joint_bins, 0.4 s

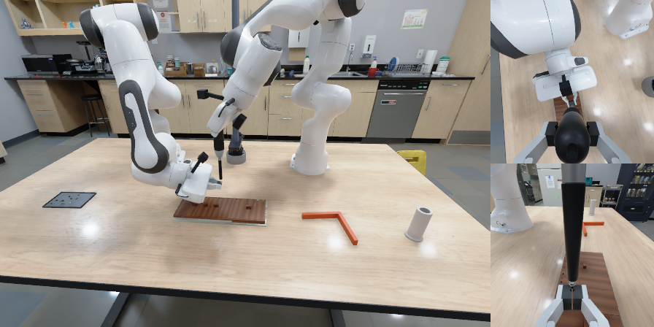R joints 7 25 19 144 105 65 10, 387 -13 100, -8 97 -23, 100 9 0, 2. L joints 44 -14 -2 144 44 41 -91, 387 1 299, -10 -53 -84, -98 19 0, 33. Camera 1050 144 532, -88 -8 -46, -9 100 -1

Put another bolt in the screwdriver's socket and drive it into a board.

128 127 128 128 128 128 128 1 129 131 128 130 132 125 123 4
